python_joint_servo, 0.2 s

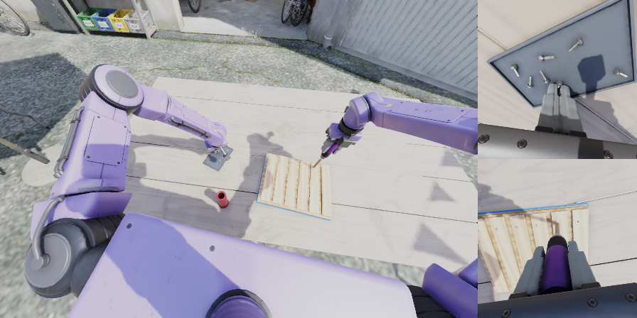R joints 123 38 37 93 98 72 11, 543 -258 935, 0 0 -100, 7 -100 0, 31. L joints 108 22 28 96 -86 -47 127, 534 232 781, 24 20 -95, -62 78 0, 4. Torso joints 766. Base. Camera 116 15 1466, 49 11 -86, 22 -97 0
right.servo_j([2.153, 0.659, 0.647, 1.617, 1.716, 1.253, 0.192])
right.gripper.move(0.031)
left.servo_j([1.888, 0.383, 0.494, 1.673, -1.493, -0.823, 2.215])
left.gripper.move(0.004)
torso.move(0.766)
base.move(0.000, 0.000, 0.000)

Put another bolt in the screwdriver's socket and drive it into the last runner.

right.servo_j([2.156, 0.659, 0.646, 1.619, 1.715, 1.255, 0.194])
right.gripper.move(0.021)
left.servo_j([1.891, 0.379, 0.495, 1.683, -1.485, -0.826, 2.219])
left.gripper.move(0.007)
